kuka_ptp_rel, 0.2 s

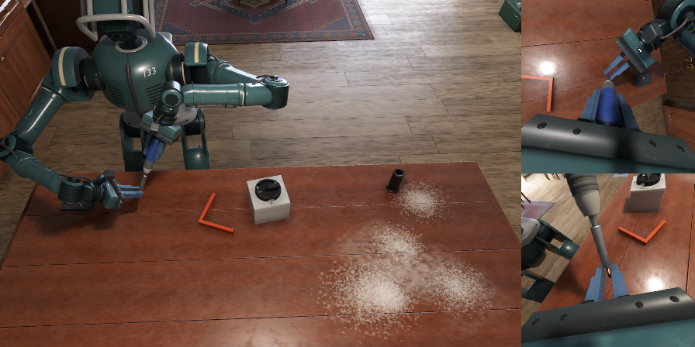R joints 67 32 -73 91 -60 74 -71, 406 -2 147, -41 67 -62, 85 52 0, 14. L joints 103 50 -81 132 -84 71 59, 362 72 281, 25 -43 -87, -47 -84 27, 29. Torso joints 346. Base. Camera 1167 368 1121, -64 3 -77, 6 100 -1

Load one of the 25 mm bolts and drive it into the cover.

R: PTP_REL {A1 0.31, A2 0.49, A3 0.36, A4 0.00, A5 0.42, A6 0.65, A7 -0.11}
L: GRIP(0.5)
